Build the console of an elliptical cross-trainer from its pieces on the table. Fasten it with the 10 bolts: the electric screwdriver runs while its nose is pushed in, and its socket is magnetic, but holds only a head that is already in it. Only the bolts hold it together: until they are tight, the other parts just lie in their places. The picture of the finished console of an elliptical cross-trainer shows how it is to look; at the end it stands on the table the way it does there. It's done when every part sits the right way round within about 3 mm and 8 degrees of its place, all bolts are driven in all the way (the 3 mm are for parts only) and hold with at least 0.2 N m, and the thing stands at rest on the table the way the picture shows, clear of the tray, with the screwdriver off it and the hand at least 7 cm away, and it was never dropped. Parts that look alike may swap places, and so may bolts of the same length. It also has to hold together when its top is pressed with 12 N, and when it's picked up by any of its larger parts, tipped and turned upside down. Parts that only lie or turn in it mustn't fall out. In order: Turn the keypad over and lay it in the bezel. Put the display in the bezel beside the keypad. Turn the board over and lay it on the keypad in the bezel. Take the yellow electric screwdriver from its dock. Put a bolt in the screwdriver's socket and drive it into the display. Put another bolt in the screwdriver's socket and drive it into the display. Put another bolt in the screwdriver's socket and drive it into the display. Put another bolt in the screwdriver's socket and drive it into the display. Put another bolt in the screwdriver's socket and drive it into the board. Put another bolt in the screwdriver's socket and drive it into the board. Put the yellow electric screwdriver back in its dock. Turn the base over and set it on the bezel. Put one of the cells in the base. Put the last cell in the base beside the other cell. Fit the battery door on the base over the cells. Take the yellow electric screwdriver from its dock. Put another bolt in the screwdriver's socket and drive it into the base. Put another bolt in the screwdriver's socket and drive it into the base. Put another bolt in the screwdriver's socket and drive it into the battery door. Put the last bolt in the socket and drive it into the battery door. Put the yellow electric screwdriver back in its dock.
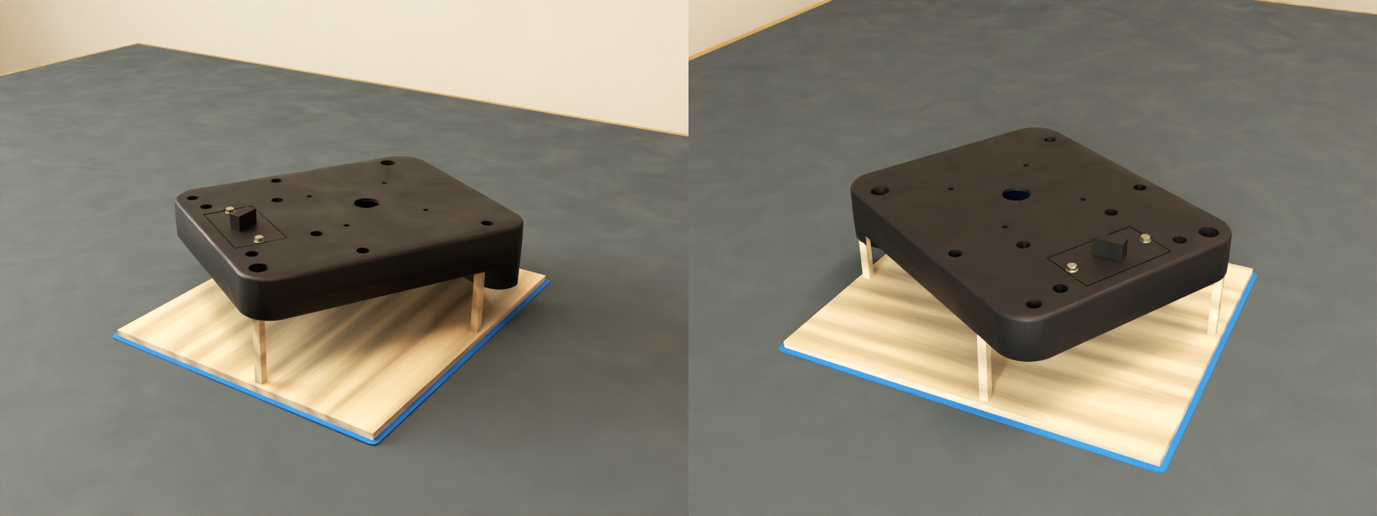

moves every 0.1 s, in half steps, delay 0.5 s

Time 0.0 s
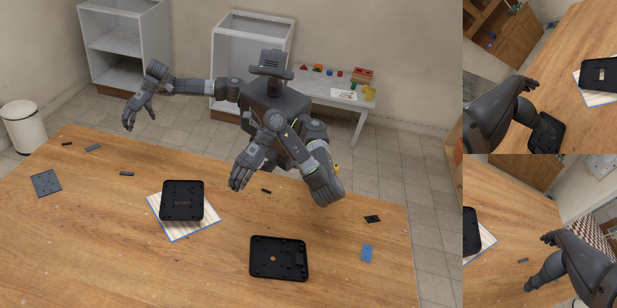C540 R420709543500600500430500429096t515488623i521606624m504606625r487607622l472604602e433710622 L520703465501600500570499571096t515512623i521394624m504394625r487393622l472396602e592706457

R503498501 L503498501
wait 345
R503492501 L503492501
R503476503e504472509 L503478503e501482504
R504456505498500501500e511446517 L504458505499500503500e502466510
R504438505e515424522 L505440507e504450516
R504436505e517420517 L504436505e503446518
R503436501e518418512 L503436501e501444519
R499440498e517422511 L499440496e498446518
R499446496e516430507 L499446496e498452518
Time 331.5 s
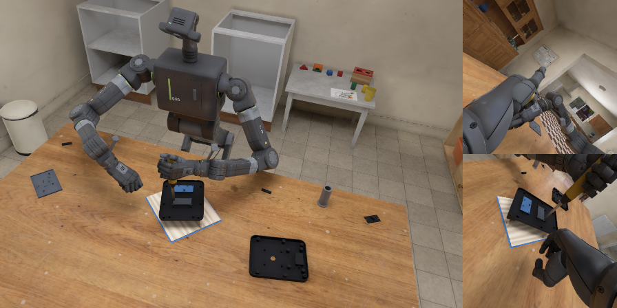C540 R414755493500600500596500473004t517533607i518561608m507544574r490540566l479539559e354720563 L445708492412488546544516588000t566405579i521455580m505459577r489459576l471452575e550748541

hold
hold
hold
hold
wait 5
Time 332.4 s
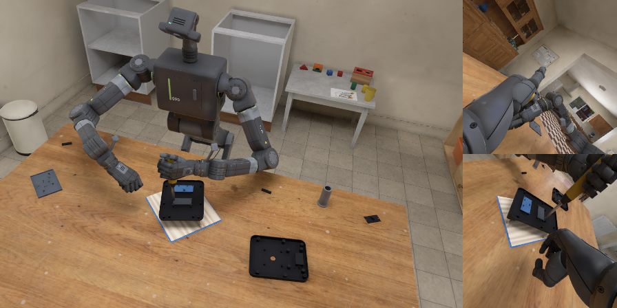C540 R414755493500600500596500474004t517533607i518561608m507544574r490540566l479539559e354720563 L445708492412488546544516588000t566405579i521455580m505459577r489459576l471452575e551748541

hold
hold
hold
hold
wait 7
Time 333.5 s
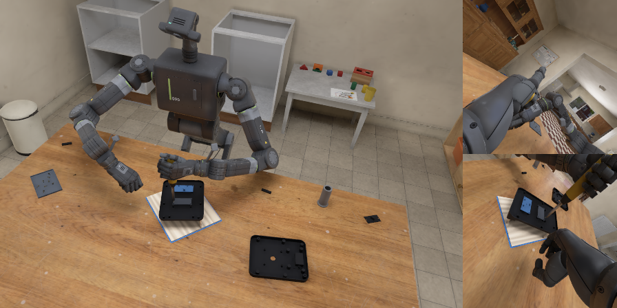C540 R414755493500600500596500474004t517533607i518561608m507544574r490540566l479539559e354720563 L445708492412488546544516588000t566405579i521455580m505459577r489459576l471452575e551748541

hold
hold
hold
hold
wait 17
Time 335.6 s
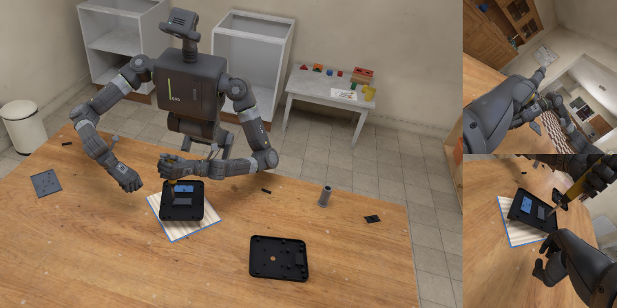C540 R414755493500600500596500474004t517533607i518561608m507544574r490540566l479539559e354720563 L445708492412488546544516588000t566405579i521455580m505459577r489459576l471452575e551748541

hold
hold
hold
hold
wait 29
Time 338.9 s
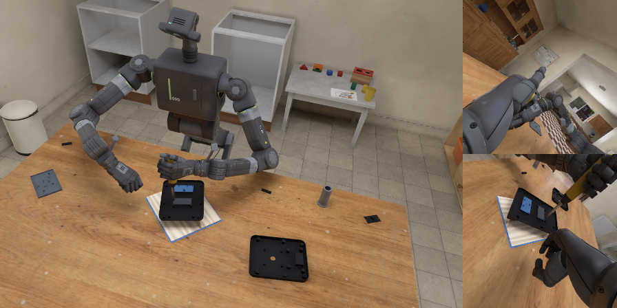C540 R414755493500600500596500474004t517533607i518561608m507544574r490540566l479539559e354720563 L445708492412488546544516588000t566405579i521455580m505459577r489459576l471452575e551748541

hold
hold
hold
hold
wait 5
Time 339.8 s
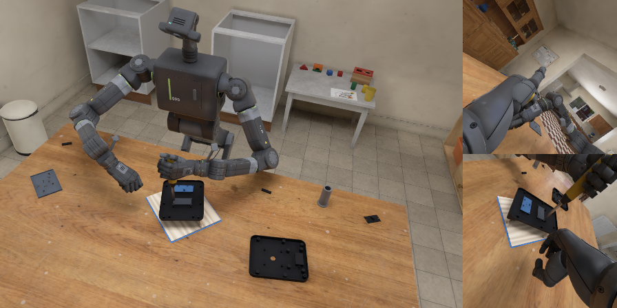C540 R414755493500600500596500474004t517533607i518561608m507544574r490540566l479539559e354720563 L445708492412488546544516588000t566405579i521455580m505459577r489459576l471452575e551748541

hold
hold
hold
hold
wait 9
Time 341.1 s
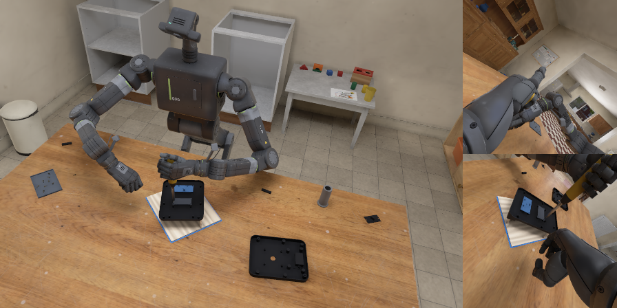C540 R414755493500600500596500474004t517533607i518561608m507544574r490540566l479539559e354720563 L445708492412488546544516588000t566405579i521455580m505459577r489459576l471452575e551748541

hold
hold
hold
hold
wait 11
